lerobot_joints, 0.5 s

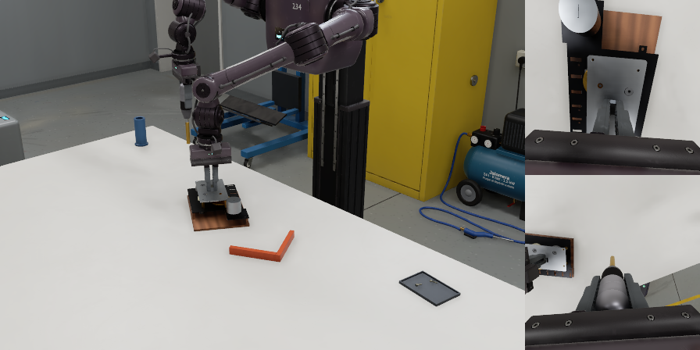R joints 116 28 -115 105 -73 19 4, 464 -105 247, 0 0 -100, -33 -94 0, 35. L joints 89 18 -116 74 -64 6 27, 539 107 66, 0 0 -100, 86 -51 0, 7. Torso joints 747. Base. Camera 1553 1484 842, -60 -69 -40, -75 66 -1
{"right_j1.pos": 116.4, "right_j2.pos": 27.9, "right_j3.pos": -114.6, "right_j4.pos": 105.1, "right_j5.pos": -72.7, "right_j6.pos": 19.3, "right_j7.pos": 4.3, "right_grip.pos": 31, "left_j1.pos": 89.0, "left_j2.pos": 17.9, "left_j3.pos": -116.3, "left_j4.pos": 73.9, "left_j5.pos": -63.9, "left_j6.pos": 5.6, "left_j7.pos": 27.2, "left_grip.pos": 7, "t1.pos": 747.4, "forward.pos": 0.0, "left.pos": 0.0, "turn_left.pos": 0.0}

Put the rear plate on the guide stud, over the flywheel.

{"right_j1.pos": 116.5, "right_j2.pos": 28.0, "right_j3.pos": -114.6, "right_j4.pos": 105.2, "right_j5.pos": -72.7, "right_j6.pos": 19.3, "right_j7.pos": 4.3, "right_grip.pos": 0, "left_j1.pos": 89.0, "left_j2.pos": 17.8, "left_j3.pos": -116.3, "left_j4.pos": 73.8, "left_j5.pos": -64.0, "left_j6.pos": 5.7, "left_j7.pos": 27.2, "left_grip.pos": 0, "t1.pos": 747.6, "forward.pos": 0.0, "left.pos": 0.0, "turn_left.pos": 0.0}
